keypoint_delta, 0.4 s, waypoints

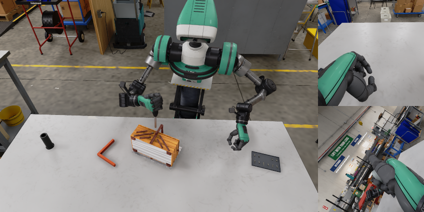R 26 651 767, 92 -21 33, 32 -8 -94, 0, tips 67 95 79, 21 34 72, 5 30 62, -11 29 60, -28 39 70. L 370 938 669, -50 84 -20, -35 1 94, 0, tips 17 -36 106, 19 -58 108, 6 -43 74, -10 -41 66, -21 -39 59. Base. Camera 1053, -1 69 73, 100 1 0

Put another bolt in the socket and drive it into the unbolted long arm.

R612481518494501511496500511t497501501i500502493m500503495r499501497l500501497 L583526509548522494552522506t500500500i500500500m500500500r500500499l500500500 B500500500
